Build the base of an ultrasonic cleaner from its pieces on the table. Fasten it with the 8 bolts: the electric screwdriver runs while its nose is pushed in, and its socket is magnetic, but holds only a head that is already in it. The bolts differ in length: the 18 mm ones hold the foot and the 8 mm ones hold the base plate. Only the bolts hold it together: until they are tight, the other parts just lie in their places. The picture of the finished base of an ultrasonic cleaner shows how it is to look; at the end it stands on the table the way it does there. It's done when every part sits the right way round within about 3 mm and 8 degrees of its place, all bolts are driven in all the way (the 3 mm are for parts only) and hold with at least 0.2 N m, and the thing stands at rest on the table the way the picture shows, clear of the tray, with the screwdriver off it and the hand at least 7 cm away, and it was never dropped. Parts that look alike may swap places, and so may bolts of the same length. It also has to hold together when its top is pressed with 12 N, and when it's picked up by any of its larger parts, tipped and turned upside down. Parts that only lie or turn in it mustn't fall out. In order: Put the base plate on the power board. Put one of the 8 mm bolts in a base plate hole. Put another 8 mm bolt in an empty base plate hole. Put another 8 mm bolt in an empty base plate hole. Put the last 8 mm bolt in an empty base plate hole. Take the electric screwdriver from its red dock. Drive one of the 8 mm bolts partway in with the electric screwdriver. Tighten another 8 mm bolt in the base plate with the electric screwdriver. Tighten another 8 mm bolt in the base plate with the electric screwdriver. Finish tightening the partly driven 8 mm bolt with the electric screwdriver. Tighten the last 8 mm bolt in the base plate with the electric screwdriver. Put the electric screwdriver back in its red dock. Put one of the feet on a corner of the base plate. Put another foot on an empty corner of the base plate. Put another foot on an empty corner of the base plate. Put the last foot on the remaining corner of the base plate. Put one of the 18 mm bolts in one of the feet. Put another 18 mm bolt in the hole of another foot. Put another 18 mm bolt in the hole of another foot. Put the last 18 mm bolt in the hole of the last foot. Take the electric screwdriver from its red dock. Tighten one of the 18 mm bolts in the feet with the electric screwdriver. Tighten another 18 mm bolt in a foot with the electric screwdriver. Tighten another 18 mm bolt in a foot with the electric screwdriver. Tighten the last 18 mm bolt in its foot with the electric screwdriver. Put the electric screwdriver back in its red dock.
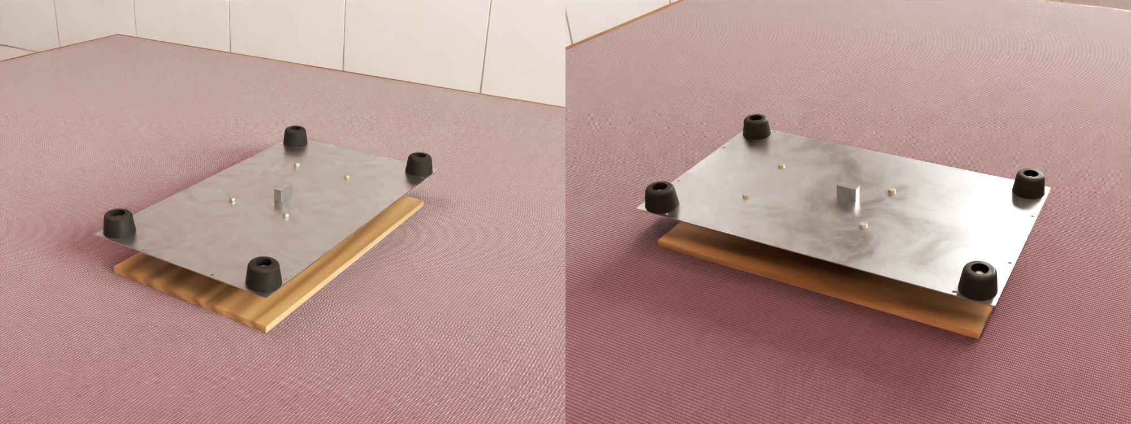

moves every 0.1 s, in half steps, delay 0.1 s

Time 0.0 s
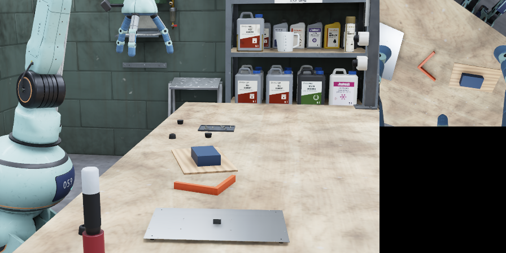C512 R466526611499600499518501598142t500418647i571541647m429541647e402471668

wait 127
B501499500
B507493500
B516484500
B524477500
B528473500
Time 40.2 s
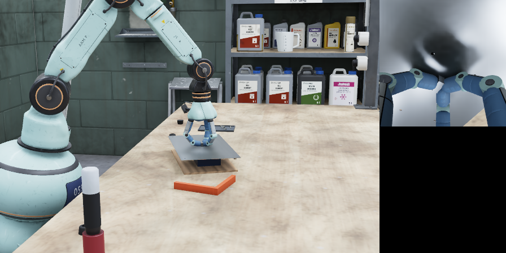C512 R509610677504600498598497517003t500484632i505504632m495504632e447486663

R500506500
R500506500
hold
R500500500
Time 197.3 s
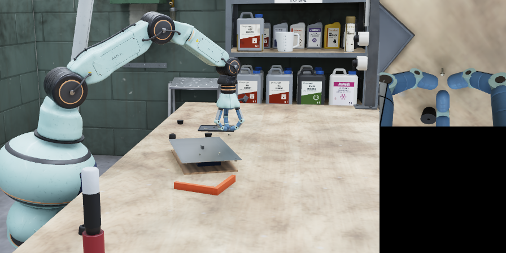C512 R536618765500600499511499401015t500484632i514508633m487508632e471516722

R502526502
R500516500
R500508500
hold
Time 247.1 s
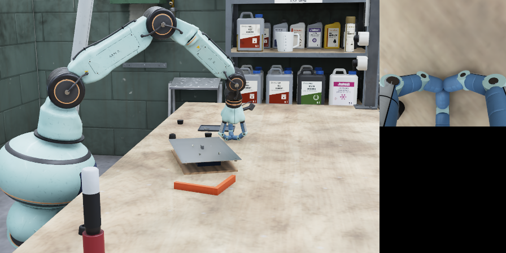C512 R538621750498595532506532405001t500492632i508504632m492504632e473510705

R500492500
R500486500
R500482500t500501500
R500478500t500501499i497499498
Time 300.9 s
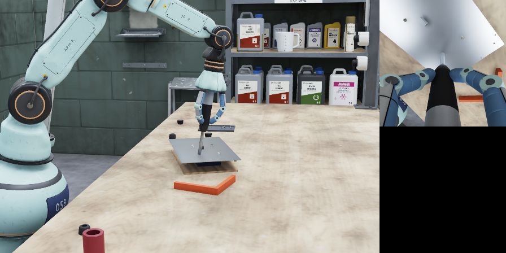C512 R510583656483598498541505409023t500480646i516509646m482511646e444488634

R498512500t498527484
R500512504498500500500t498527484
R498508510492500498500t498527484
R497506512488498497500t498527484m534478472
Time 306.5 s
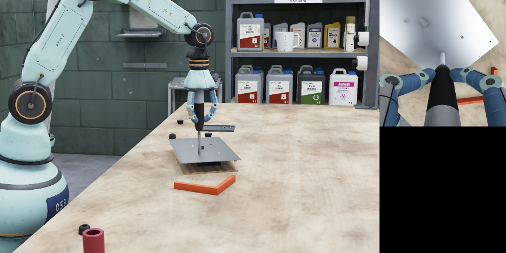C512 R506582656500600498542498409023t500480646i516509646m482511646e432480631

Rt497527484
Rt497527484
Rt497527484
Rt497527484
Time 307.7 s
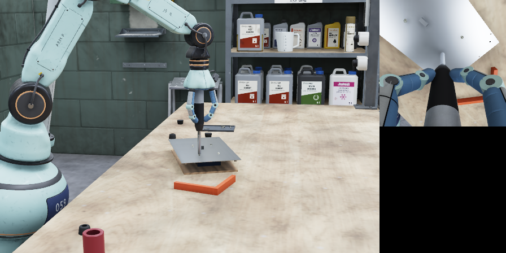C512 R506582656500600498542498409023t500480646i516509646m482511646e432480631

Rt497527484
Rt497527484
Rt497527484i471484479
Rt497527484
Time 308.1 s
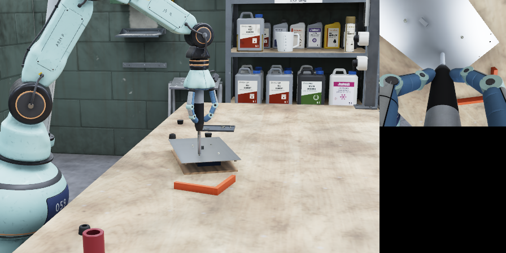C512 R506582656500600498542498409023t500480646i516509646m482511646e432480631

Rt497527484
Rt497527484
Rt497527484
Rt497527484
Rt497527484
Rt498527484
Rt498527484
R500496500t498527484m535476470
R500492500t498527484
R500484502t498527484
R502472508t498527484m535477471
R507462518t498527484
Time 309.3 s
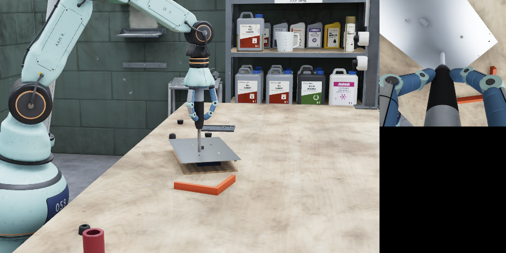C512 R506578657500600498542498409023t500480646i516509646m482511646e431480631

R514464537t498527484
R521470561t498527484m535476470
R524484581t498527484
R524496589t498527484
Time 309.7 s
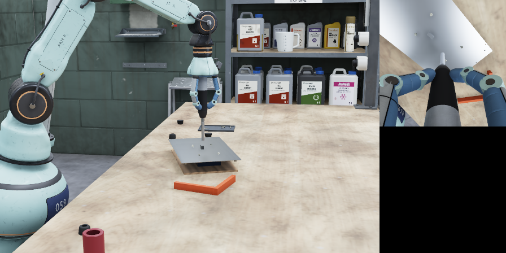C512 R510572669500600498542498409023t500480646i516509646m482510646e435482636

R524504583t498527484m535477471
R521506567500498500500t498527484
R514506543t498527484
R509506522502500500500t498527484m535476470
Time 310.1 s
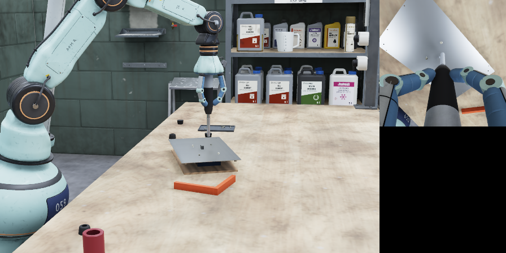C512 R514574684500600497542498409023t500480646i516509646m482511646e441488644

R504504508t498527484
Rt498527484
Rt498527484
Rt498527484
Rt498527484
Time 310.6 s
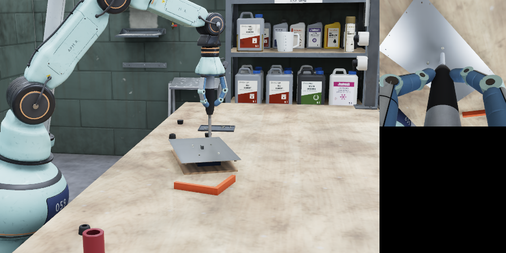C512 R515575685500600498542498409023t500480646i516509646m482510646e442489645

Rt498527484
Rt498527484
Rt498527484i471485479
Rt498527484
Rt498527484m534477471
Rt498527484
Rt498527484
Rt498527484
Rt498527484
Rt498527484
Rt498527484i472484479
Rt498527484
Rt498527484
Rt498527484m535476470
Rt498527484
Rt498527484
Rt498527484m534477471
Rt498527484
Rt498527484m535476470
Rt498527484
Rt498527484
Rt498527484m534476471
Rt498527484
Rt498527484
Rt498527484m535476470
Rt498527484
Rt498527484
R496500504498500498500t498527484m534477471
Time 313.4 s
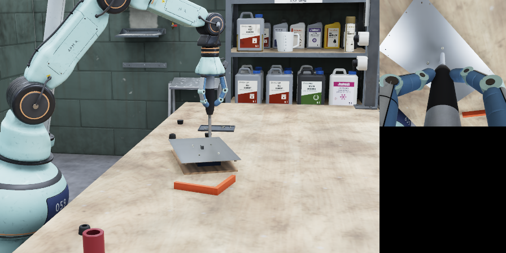C512 R515575685500600498542498409023t500480646i516509646m482510646e442489644

R494504510494500494500t498527484
R489508517488500491500t498527484m535476470
R483512525483500487500t498527484
R483514529481500485500t498527484
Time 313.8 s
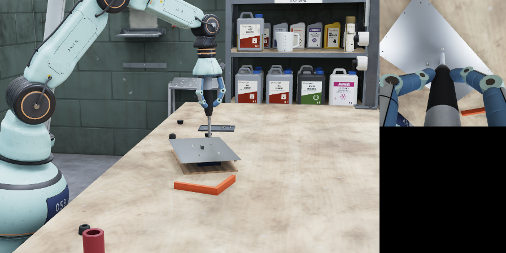C512 R513576688506599490542488410023t500480646i516509646m482510646e440488647

R483516529481500485500t498527484m534477471
R483516527481500487500t498527484
R485514525483500489500t498527484m535476470
R491512516488500491500t498527484
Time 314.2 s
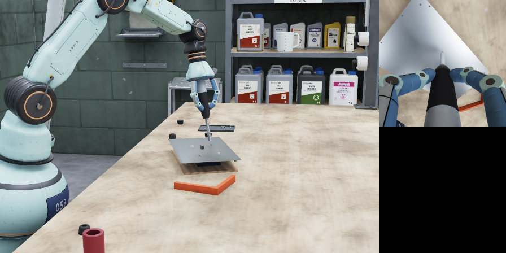C512 R510580694516596477540472413023t500480646i516509646m482510646e439490654

R496510508t498527484
R498508502t498527484
R500508500t498527484
R502506498t498527484
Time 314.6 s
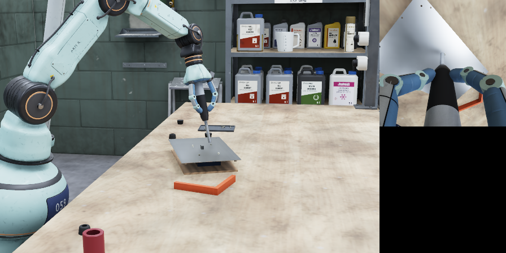C512 R510582695519595474539469413023t500480646i516509646m482510646e439490655

R502506498t498527484
Rt498527484
Rt498527484m534477471
R502500498t498527484
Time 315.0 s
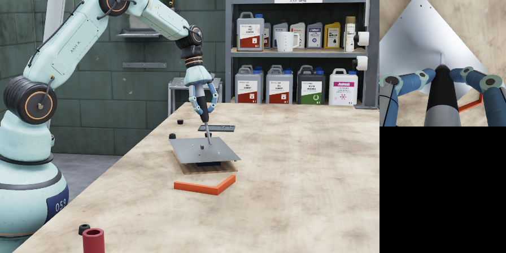C512 R510583694519595474539469413023t500480646i516509646m482510646e439491655

R502500496502500502500t498527484
R506498490506500506500t498527484m535476470
R509498486510500508500t498527484
R513498481512500509500t498527484
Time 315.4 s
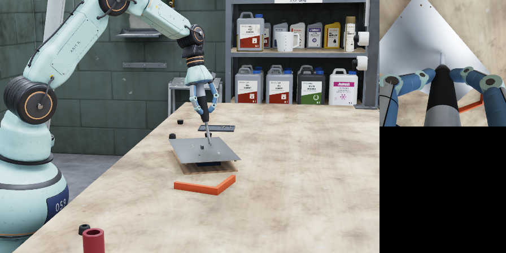C512 R511582693515596478540474412023t500480646i516509646m482510646e440490653

R513500481515500511500t498527485m535477471
R515500481515500511500t498527484m534477471
R513500483515500511500t498527484
R513502483515500511500t498527484m535476470
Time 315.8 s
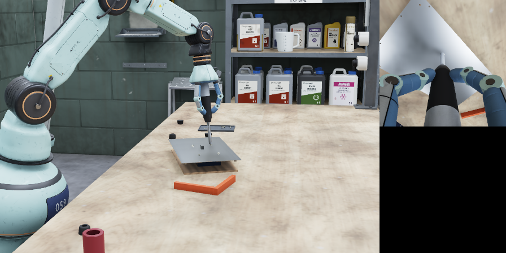C512 R513582690507599489542487410023t500480646i516510646m482510646e442490649

R513502481515500511500t498527484
R511504483512500509500t498527484m534477471
R509504488508500506500t498527485
R506504492504500504500t498527485m535477471
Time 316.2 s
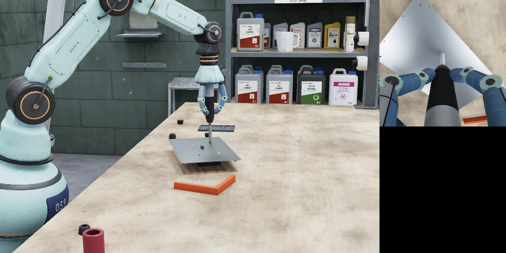C512 R515581687501600498542497409023t500480646i516509646m482510646e444491646

Rt498527484
Rt498527484m535476470
Rt498527484
Rt498527484m534477471
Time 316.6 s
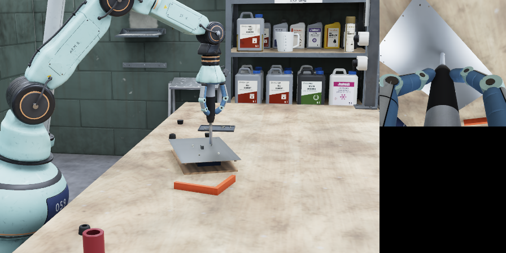C512 R516581686500600499542499409023t500480646i516509646m482510646e444491646

Rt498527484
R500504500t498527484
R502502500t498527484
Rt498527484
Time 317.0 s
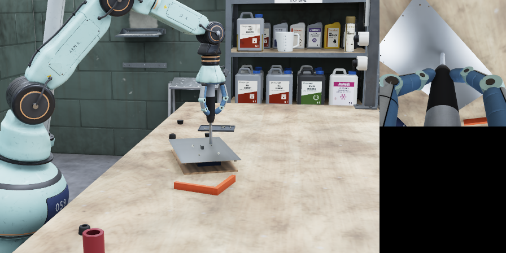C512 R516581686500600498542498409023t500481646i516510646m482510646e444491646

R500500500t498527484
R500498500t497527484m534477472
R500496500t497527484m534477471
R500494500t498527484
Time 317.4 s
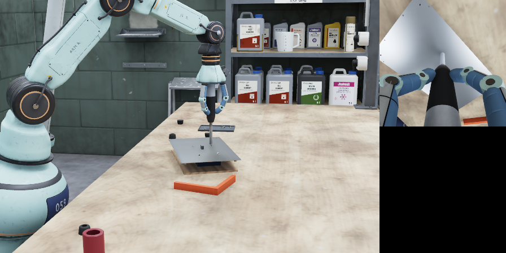C512 R516581686500600498542498409023t500480646i516510646m482510646e444491646

R500494500t498527484
Rt498527484
R500496500t498527484
Rt498527484
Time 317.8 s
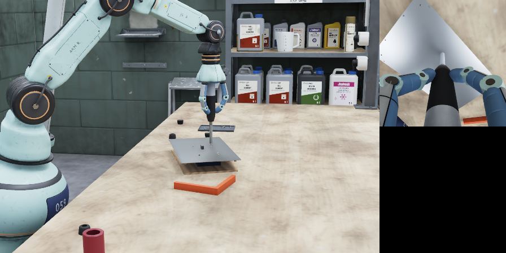C512 R516580686500600498542498409023t500480646i516510646m482510646e444491646

Rt498527484
Rt498527484
Rt498527484
R498496498t497527484
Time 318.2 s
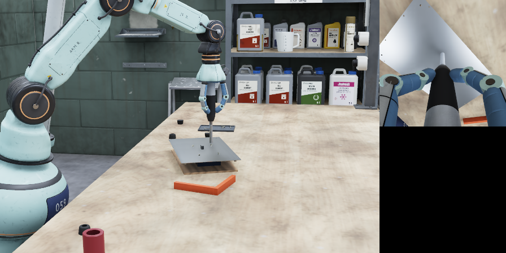C512 R516580686500600498542498409023t500480646i516510646m482510646e444491646

R498490498t497527484
R498484498t497527484
R498478496t497527484
R496476492t497527484
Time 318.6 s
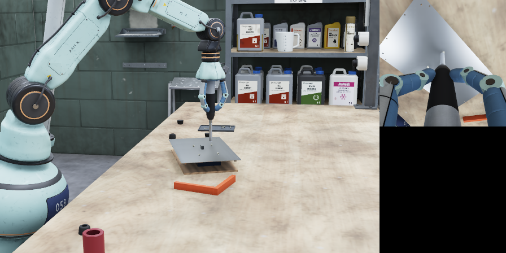C512 R515578686500600498542498409023t500480646i516510646m482510646e443490645

R496478492t497527484
R496484494t497527484
Rt497527484
Rt497527484i472485480
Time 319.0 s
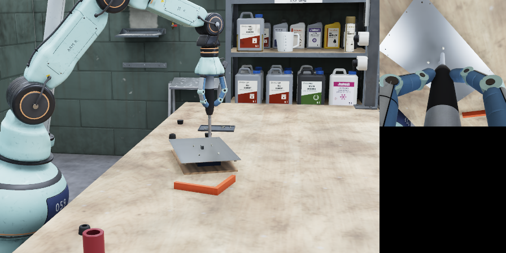C512 R515574684500600498542498409023t500480646i516510646m482510646e441488644

Rt497527484
Rt497527484
Rt497527484
Rt497527484
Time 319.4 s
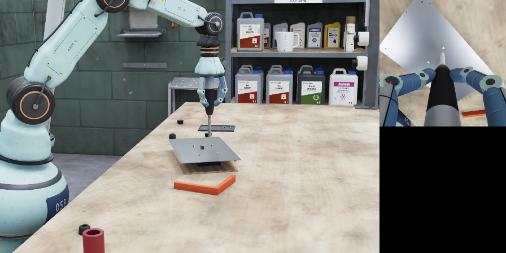C512 R515574684500600498542498409023t500480646i516510646m482510646e441488644

Rt497527484
Rt497527484
Rt497527484
Rt497527484
Rt497527484
Rt497527484
Rt497527484
Rt497527484
Rt497527484
Rt497527484
Rt497527484
Rt497527484
Rt497527484
Rt497527484
Rt497527484
Rt497527484
Rt497527484
Rt497527484
Rt497527484i472484480
Rt497527484
Rt497527484
Rt497527484
Rt497527484m535476470
R504502498504500504500t497527484
R512508493508500506500t497527484
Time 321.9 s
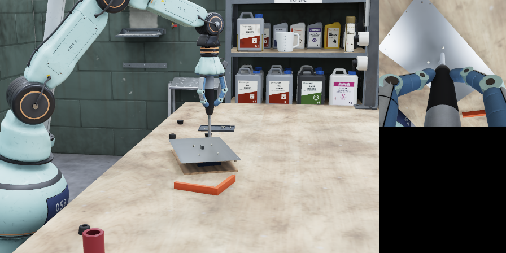C512 R515575684499600499542500409023t500480646i516509646m482510646e442489644

R520516489512500509500t497527484m534477471
R523520487515500513500t497527484
R521522487515500513500t497527484
R514518491510500510500t497527484m535476470
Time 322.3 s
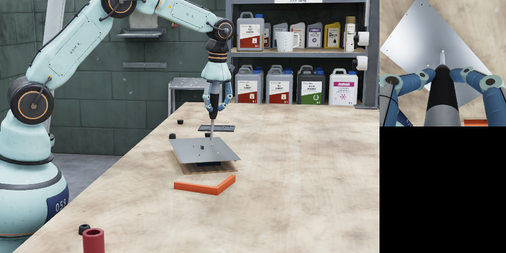C512 R519579682490599509542512410023t500480646i516510646m482510646e448494642

R506514496506500504500t497527484
R500508500t497527484
R498506500t497527484m534477471
R498506500t497527484
